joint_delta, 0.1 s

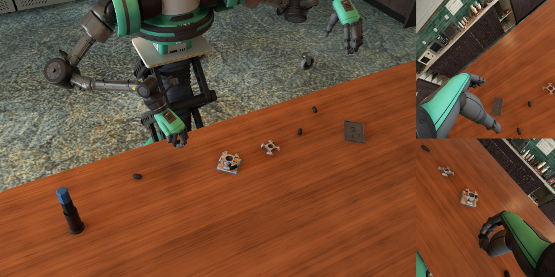R joints 9 54 -28 132 34 -66 30, 388 -158 848, -4 3 -100, 93 38 -3, 11, tips 16 36 123, 24 61 125, 6 61 125, -10 43 56, -22 42 51. L joints 40 61 6 111 63 -102 16, 463 401 1143, 0 0 -100, -100 0 0, 96, tips 15 12 123, 21 -106 124, 4 -106 125, -13 -107 122, -28 -104 102. Torso joints 278. Base. Camera 1290 -500 1810, -63 33 -70, 44 90 2

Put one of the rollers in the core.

R577396475441489391579489t501512496i499493498m500493497r500499500l501499501 B500500500
